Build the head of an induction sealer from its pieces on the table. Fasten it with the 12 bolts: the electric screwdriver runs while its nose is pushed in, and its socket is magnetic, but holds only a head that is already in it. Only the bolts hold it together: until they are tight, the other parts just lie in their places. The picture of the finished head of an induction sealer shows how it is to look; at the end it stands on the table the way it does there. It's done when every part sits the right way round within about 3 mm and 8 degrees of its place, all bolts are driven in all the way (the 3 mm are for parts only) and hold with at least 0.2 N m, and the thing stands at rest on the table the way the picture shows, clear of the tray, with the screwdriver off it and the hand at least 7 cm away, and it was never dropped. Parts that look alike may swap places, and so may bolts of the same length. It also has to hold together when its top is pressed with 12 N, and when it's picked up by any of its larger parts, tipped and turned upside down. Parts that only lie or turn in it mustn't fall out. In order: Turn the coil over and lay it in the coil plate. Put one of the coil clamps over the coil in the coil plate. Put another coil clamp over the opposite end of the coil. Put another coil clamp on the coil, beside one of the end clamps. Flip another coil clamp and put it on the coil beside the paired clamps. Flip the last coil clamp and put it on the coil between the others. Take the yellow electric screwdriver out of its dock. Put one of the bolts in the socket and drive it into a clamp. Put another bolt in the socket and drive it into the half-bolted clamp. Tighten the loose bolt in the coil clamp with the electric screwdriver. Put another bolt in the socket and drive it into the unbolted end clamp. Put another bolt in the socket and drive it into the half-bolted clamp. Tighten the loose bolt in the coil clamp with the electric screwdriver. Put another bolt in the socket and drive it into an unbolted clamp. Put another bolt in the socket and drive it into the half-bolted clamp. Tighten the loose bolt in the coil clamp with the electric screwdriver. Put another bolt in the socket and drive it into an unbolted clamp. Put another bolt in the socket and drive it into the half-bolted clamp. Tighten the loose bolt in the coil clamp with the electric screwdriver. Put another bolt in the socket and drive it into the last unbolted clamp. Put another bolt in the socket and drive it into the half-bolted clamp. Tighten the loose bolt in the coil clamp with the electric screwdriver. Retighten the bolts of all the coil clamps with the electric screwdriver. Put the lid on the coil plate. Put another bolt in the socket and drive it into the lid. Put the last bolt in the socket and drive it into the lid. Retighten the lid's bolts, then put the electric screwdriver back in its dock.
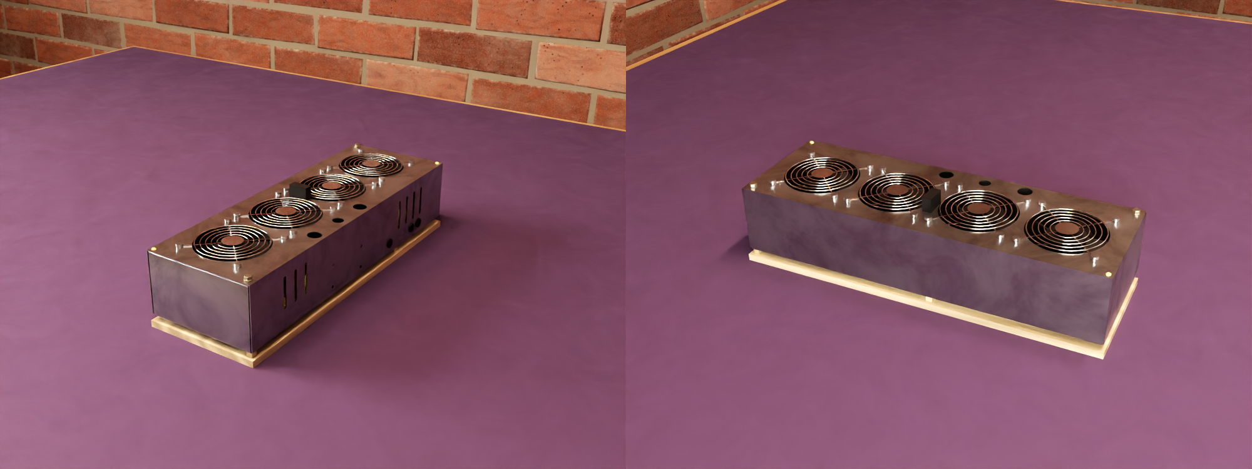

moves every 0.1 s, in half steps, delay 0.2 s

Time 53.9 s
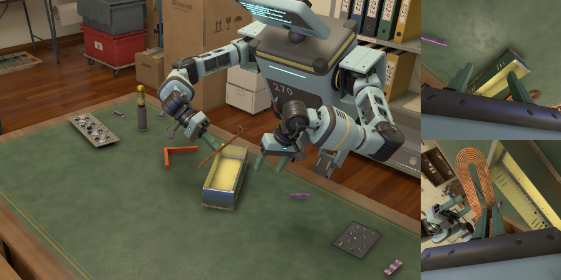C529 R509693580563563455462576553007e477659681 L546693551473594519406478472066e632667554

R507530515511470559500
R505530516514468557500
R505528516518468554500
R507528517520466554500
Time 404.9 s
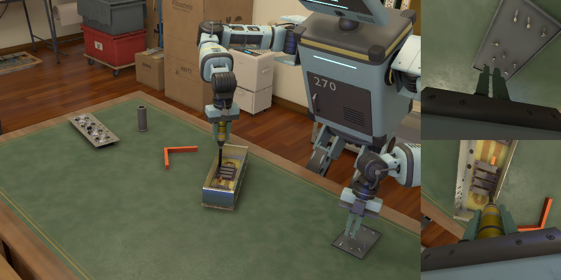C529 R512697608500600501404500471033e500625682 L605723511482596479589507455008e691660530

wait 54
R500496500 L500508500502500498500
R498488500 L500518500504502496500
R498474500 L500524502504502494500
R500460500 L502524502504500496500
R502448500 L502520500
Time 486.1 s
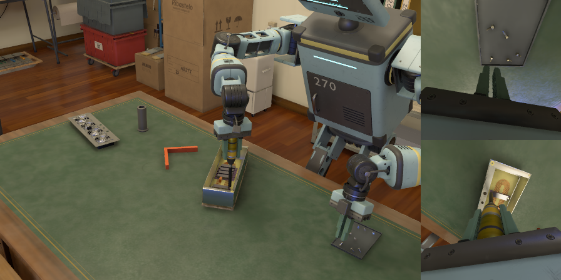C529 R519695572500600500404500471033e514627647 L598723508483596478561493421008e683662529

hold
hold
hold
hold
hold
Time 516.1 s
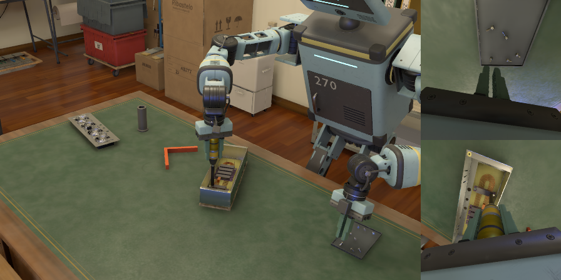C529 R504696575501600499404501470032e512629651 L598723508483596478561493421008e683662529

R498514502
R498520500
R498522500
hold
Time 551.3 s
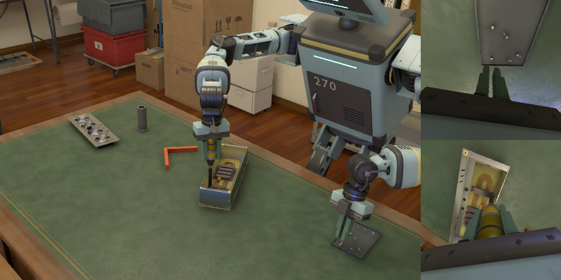C529 R503697575501600498405500470032e511629652 L598723508483596478561493421008e683662529

hold
hold
hold
hold
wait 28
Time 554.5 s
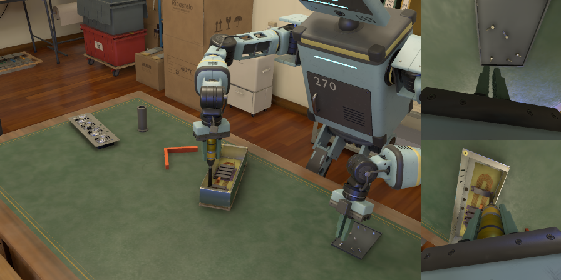C529 R503697575501600498405500470032e511629652 L598723508483596478561493421008e683662529

hold
hold
hold
hold
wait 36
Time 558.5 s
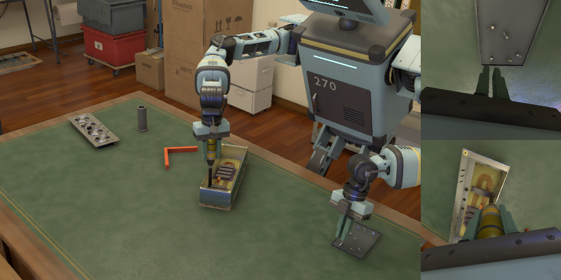C529 R503697575501600498405500470032e511629652 L598723508483596478561493421008e683662529

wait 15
R500500500 L500504500500502500500
R500494500 L498512502500504500500
R500484500 L500520502500506500500
R500468500 L500522502500506500500
R500450500 L500520502
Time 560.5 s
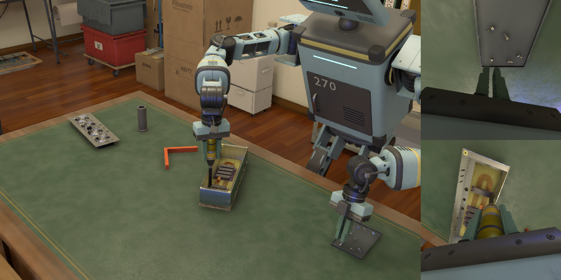C529 R502697575501600498405500470032e511629652 L597725508483596479559493420008e683663529

R500434498 L500516502
R498428498 L500512502500502500503
R498438498 L500506500500502500503
R498456500 L500502500500500500496
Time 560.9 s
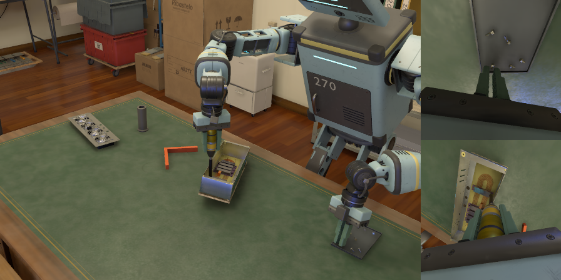C529 R502685575501600498405500470032e511623653 L597729509482596479558493419011e683664530

R500476500 L504500504
L508500507
L510500505
L508502503502500498500
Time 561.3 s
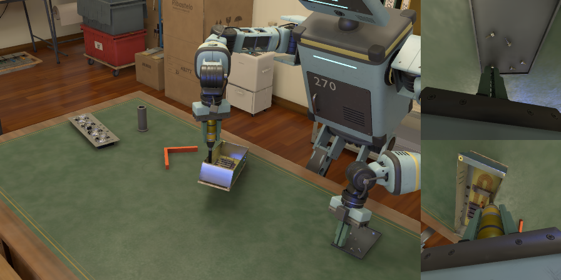C529 R502680575501600498405500470032e511621653 L598729509482596479558493419004e683664530

L504504502513500489500
L500504502526500480500
L500506500530500476500
L500506500526500480500
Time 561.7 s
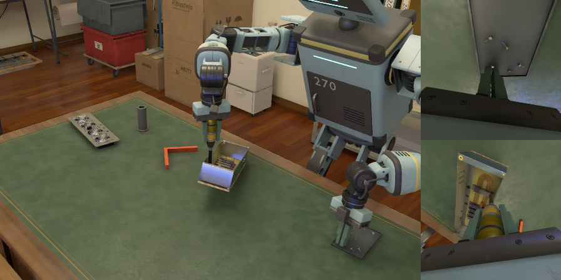C529 R502680575501600498405500470032e511621653 L599730510490599488557496418004e679664530

L504504504513500489500
L506502504e498494498
L506504504
hold
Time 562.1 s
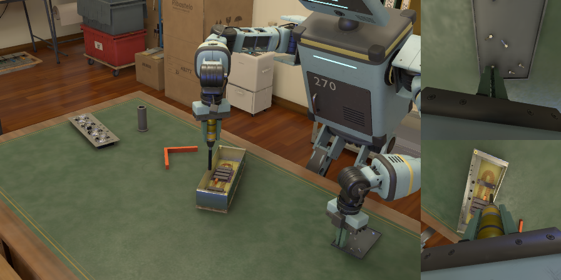C529 R502680575501600498405500470032e511621653 L599730510500600500557500418004e673664529

hold
R500498500 L502504500502500500495
hold
L500504502500500500500
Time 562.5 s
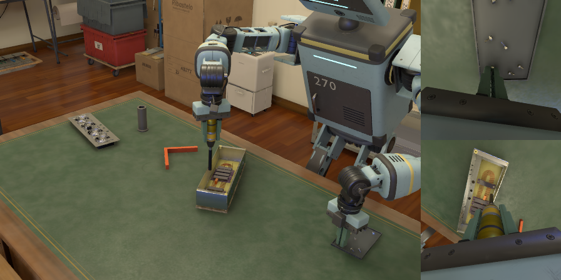C529 R502680575501600498405500470032e511621653 L600730510499600500557500418003e674664529

L500504502
hold
hold
hold
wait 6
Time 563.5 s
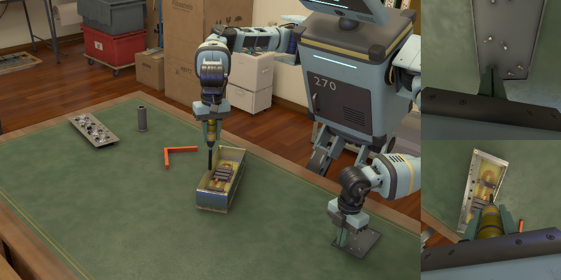C529 R502680575501600498405500470032e511621653 L600730510500600500557500418002e674664529

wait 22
R502498500 L500502500
R510494497 L500490500
R522490496 L500474502500498500500
R547484492 L493466508504490504500
R569478489 L484470519509482511500
R587474485 L473478532517468519500
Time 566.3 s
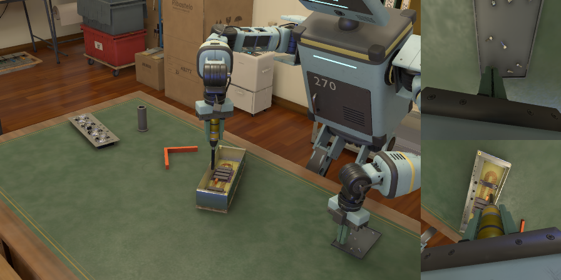C529 R507678574501600498405500470032e511619652 L599726511498600501559502420002e674662528

R598472482e522474476 L464484545522454524500
R604470480 L458484553532446527500
R604466478 L449480558538442529500
R604468478 L449480562542442525500
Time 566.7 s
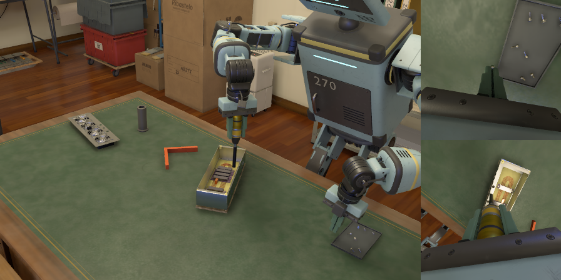C529 R528672570500600497405500470032e516614647 L592721520480597514579525444002e678664530

R602468478 L449476562546444524500e517522509
R594472483e539478465 L449474560551446520500
R579478488 L449474560555448518500
R553494490 L449472560559452517500
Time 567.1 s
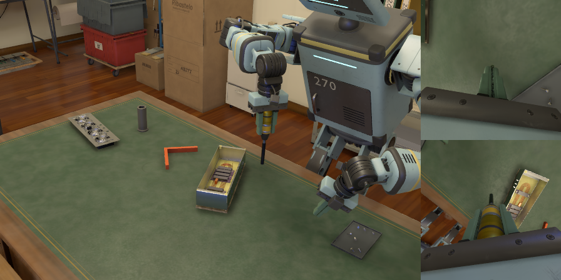C529 R547667566501600498405500470032e522611641 L582717532458586530587547487002e681668532

R531514494 L451474560561456515500
R512516497 L451474562563460511500
L451474562567464509500
L451472562570468507500
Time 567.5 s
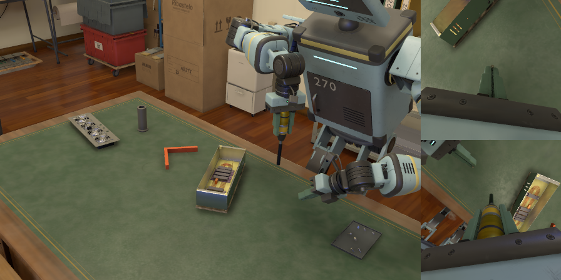C529 R557667564501600498405500470032e527610636 L571711545437563545577550539002e682675536

L453472561570472507500
L458476553564478505500
L465480543556486504500
L476484530542492503500
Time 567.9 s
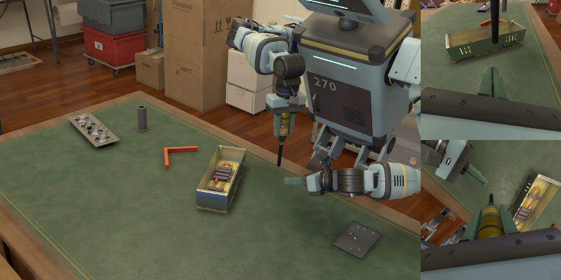C529 R557667563501600498405500470032e527610636 L561705558423534554562522575002e680685543

L486490519526494502500
L493496510512498501500
L498500504504500500500
L500500500
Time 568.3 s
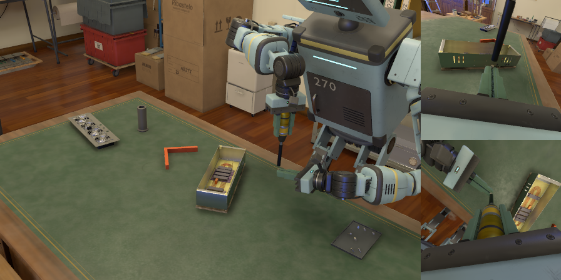C529 R557667563501600498405500470032e527610636 L557702564419517557557500582002e677692549

hold
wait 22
R500502500
R500508500
R500512502
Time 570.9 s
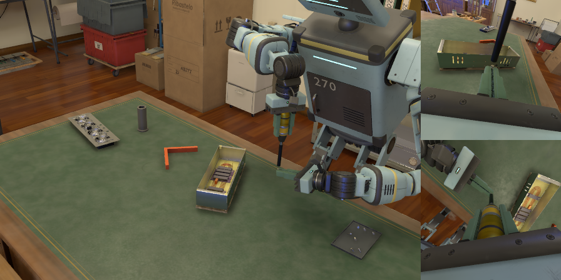C529 R557667563501600498405500470032e527610636 L557702564419517557557500582002e677692549

R500510502
R500506500
R502504498
R502504498
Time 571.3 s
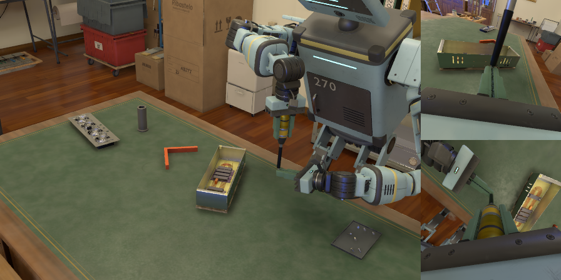C529 R557669564501600498405500470032e527611636 L557702564419517557557500582002e677692549

R502502502
R498500504
R496500504
R496500500
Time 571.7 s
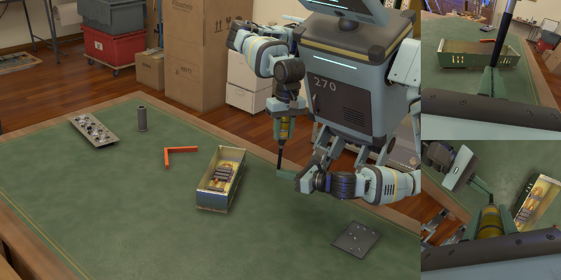C529 R558670564501600498405500470032e527612635 L557703564419518557558500582002e677692549

R498502496
R500502496
R504500498
R504500500
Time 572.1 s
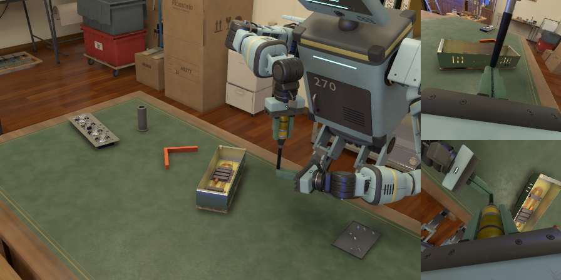C529 R557670564502600498405501470032e527612636 L556702564419518556557500582002e677692549

R502504502
R498506502
R498508500
R500508500
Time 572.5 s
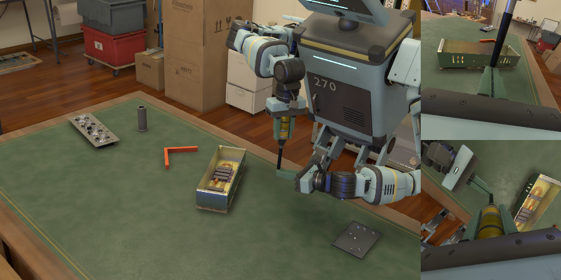C529 R558670564501600498405500470032e527612636 L557703564419518557557500582002e677692549

R500510500
hold
R500508500 L500494500
R500504500
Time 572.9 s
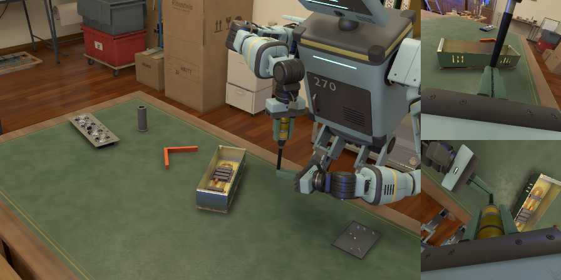C529 R558671564501600498405500470032e527612635 L557703564420518557558500582002e677692549

R500502498
R500498498
R500498500
R500498500
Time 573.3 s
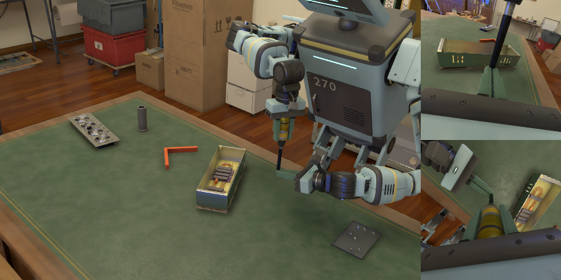C529 R557671563501600498405500470032e527612635 L557702564420518557558500582002e677692549

hold
hold
hold
hold
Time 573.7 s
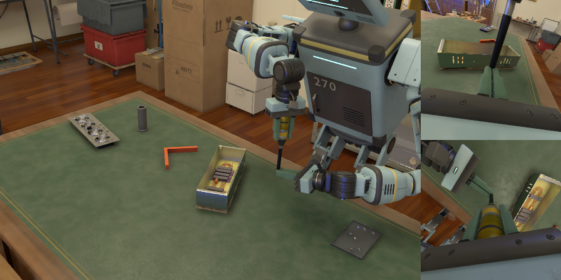C529 R557670563501600498405500470032e527612635 L557702564419518557557500582002e677692549

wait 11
L500500500500500500514
L500500500500500500510
hold
hold
hold
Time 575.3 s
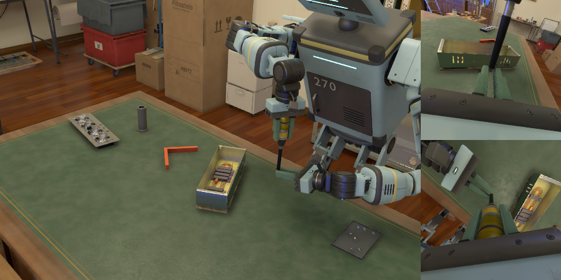C529 R557671563501600498405500470032e527612635 L557702564419518557557500582012e677692549

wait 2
R500494500
R500490500
R500482500
R500478500
R500482500
hold
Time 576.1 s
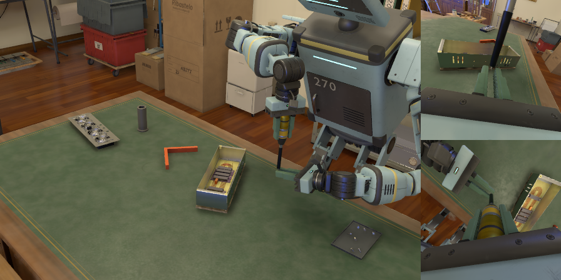C529 R557668563501600498405500470032e527611636 L557702564419518557557500582012e677692549

hold
hold
hold
hold
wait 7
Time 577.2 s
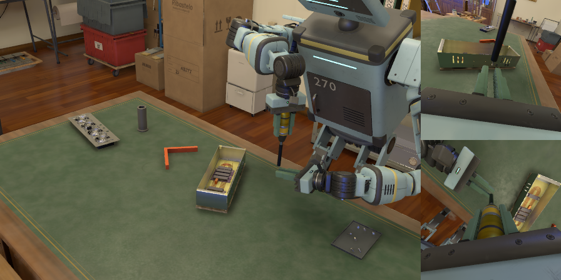C529 R557667563501600498405500470032e527610636 L557702564419518557557500582012e677692549

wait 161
L500500500500500500497
R492500505 L506502494496500498500
R481502513 L513506485490500495500e511480483
R464506523 L527512468479502488500
R445508536 L542518451469506482500
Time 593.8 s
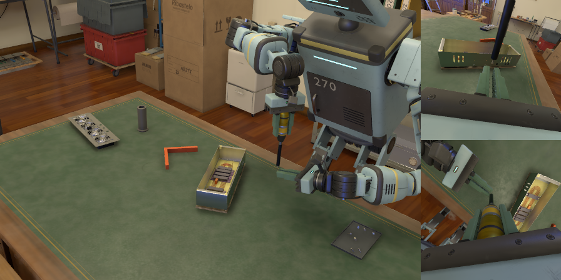C529 R556667564501600498405500470032e527610636 L558703563420520556557501582008e677692548

R426514548 L557524436462508475500
R415516556 L566528427454510470500
R413516561e446504572 L570530419452514468500
R413514563 L569528417452516466500e515442467
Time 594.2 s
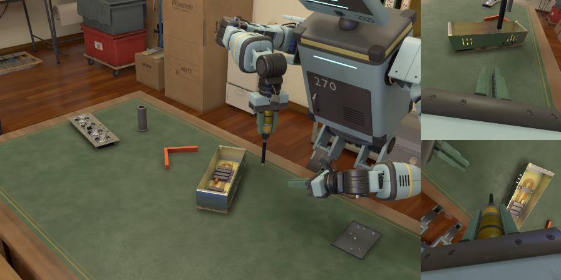C529 R543670573501600497405500470032e518611645 L567707552427544551562512578008e683682541

R413514563 L571528417454518466500
R411514559 L573524415454520466500
R415526560 L580538420457520463500
R424514552 L581530416459522463500
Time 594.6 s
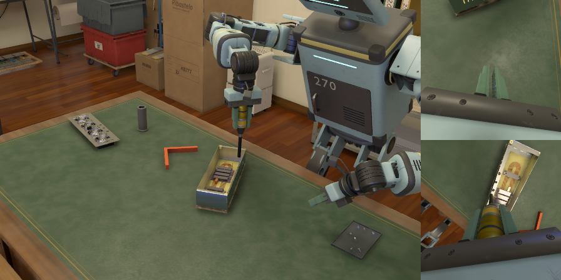C529 R522674589501600497405500470032e506613665 L585714531450579535577522560008e687668533

R439522541500500500500 L581528418461524461500
R455536531 L577526418463524459500
R475546518 L568522423469522461500e485478487
R489550507 L559518434475520466500
